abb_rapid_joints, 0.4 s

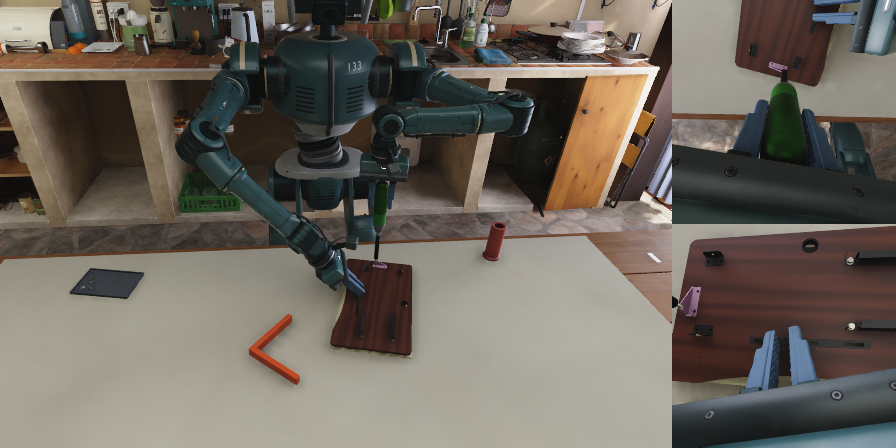R joints 82 16 -128 84 -47 15 -60, 437 48 791, 1 65 -76, 100 -1 0, 12. L joints 86 39 -89 127 -93 91 76, 335 109 973, 0 0 -100, -21 -98 0, 33. Torso joints 423. Base. Camera 1277 -111 1543, -83 10 -55, 10 99 2
T_ROB_R: MoveAbsJ [82.5,15.5,-128.4,84.0,-47.1,14.9,-59.5], vmax, fine, tool0;
T_ROB_R: g_MoveTo 11.8;
T_ROB_L: MoveAbsJ [86.0,38.8,-89.4,126.6,-93.5,90.5,75.7], vmax, fine, tool0;
T_ROB_L: g_MoveTo 32.6;
Set_torso [422.8];
Set_base [0.0,0.0,0.0];

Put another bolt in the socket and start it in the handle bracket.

T_ROB_R: MoveAbsJ [82.3,15.3,-128.6,83.7,-47.2,14.7,-59.5], vmax, fine, tool0;
T_ROB_R: g_MoveTo 11.6;
T_ROB_L: MoveAbsJ [85.4,38.6,-89.9,125.6,-94.5,90.0,75.0], vmax, fine, tool0;
T_ROB_L: g_MoveTo 0.1;
Set_base [0.0,0.1,0.0];
